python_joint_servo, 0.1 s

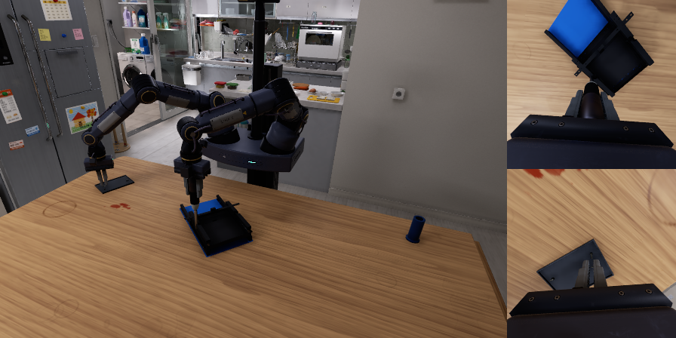R joints 16 63 -52 69 39 51 75, 461 -551 36, 0 0 -100, 67 -74 0, 7. L joints -6 64 33 64 -50 74 45, 577 10 190, 1 0 -100, 1 100 0, 32. Torso joints 553. Base. Camera 1300 501 723, -83 -32 -46, -37 93 3
right.servo_j([0.287, 1.102, -0.900, 1.203, 0.672, 0.887, 1.313])
right.gripper.move(0.007)
left.servo_j([-0.100, 1.109, 0.569, 1.116, -0.871, 1.300, 0.788])
left.gripper.move(0.032)
torso.move(0.553)
base.move(0.000, 0.000, 0.000)

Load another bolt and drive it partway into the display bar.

right.servo_j([0.302, 1.125, -0.888, 1.187, 0.679, 0.876, 1.313])
right.gripper.move(0.009)
left.servo_j([-0.095, 1.115, 0.569, 1.117, -0.869, 1.295, 0.786])
left.gripper.move(0.022)
